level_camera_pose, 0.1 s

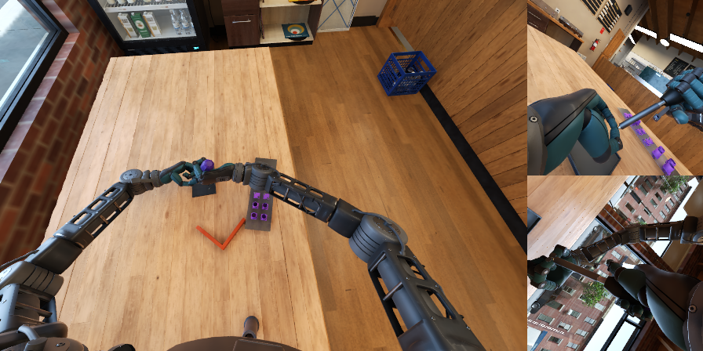R -224 495 284, -74 -16 65, -63 -15 -76, 0, tips 66 95 79, 21 30 72, 5 27 64, -12 29 63. L -246 637 273, 89 29 -35, -38 6 -92, 0, tips 18 -39 106, 19 -51 107, 6 -45 63, -10 -43 56. Base. Head 7 66. Camera 704, 0 91 41, 100 0 0
R444624321426484565437485424000t500500500i500500500m500500500r500500500 L438659318589529465462506408000t500500500i500500500m500500500r500500500 B500500500 E500500

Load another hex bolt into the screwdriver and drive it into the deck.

Rt498501501i500500495m500503496r500503496 L439659318589530466463506407000t500497499i501505496
